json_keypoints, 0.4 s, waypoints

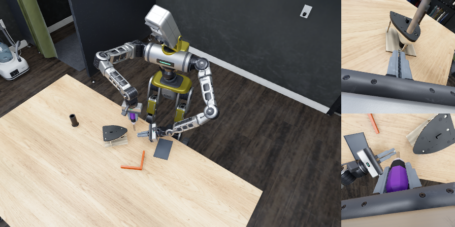R 467 -62 1006, 0 1 -100, 18 -98 -1, 32. L 457 -36 832, 32 -90 -30, -91 -38 15, 3. Base. Camera 1326 431 2222, -62 -19 -76, -35 94 5
{"right": {"points": [466.7, -63.0, 1126.4, 462.2, -36.5, 1006.6, 471.5, -87.4, 1006.2]}, "left": {"points": [417.6, 71.4, 868.0, 446.3, -40.5, 833.6, 466.9, -31.9, 830.2]}, "base": [0.0, 0.0, 0.000]}

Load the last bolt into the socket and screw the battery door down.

{"right": {"points": [466.3, -62.9, 1127.4, 464.9, -51.9, 1007.5, 468.5, -71.9, 1007.3]}, "left": {"points": [422.3, 58.9, 857.0, 450.3, -56.7, 836.5, 474.2, -48.1, 836.4]}}
